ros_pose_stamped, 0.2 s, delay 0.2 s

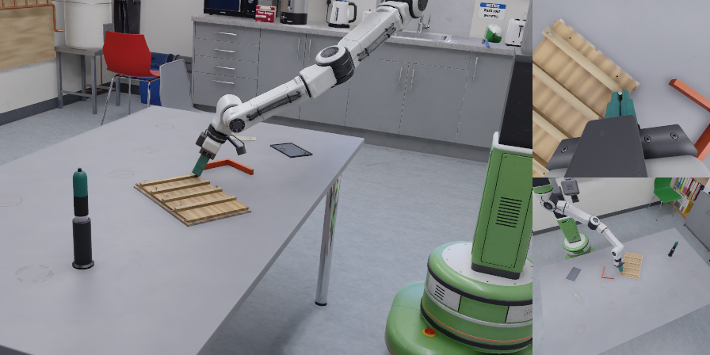R 838 417 40, 42 6 -90, 27 -96 6, 6. Base. Camera 59 2062 682, 30 -89 -34, -94 -34 7
pose: {position: {x: 0.8378, y: 0.4165, z: 0.0400}, orientation: {x: 0.965, y: 0.142, z: 0.220, w: 0.001}}
gripper: {position: 0.0062}
base: {forward: 0.0000, left: 0.0000, turn_left: 0.000}

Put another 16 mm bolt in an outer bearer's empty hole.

pose: {position: {x: 0.8379, y: 0.4166, z: 0.0405}, orientation: {x: 0.965, y: 0.142, z: 0.220, w: 0.001}}
gripper: {position: 0.0142}
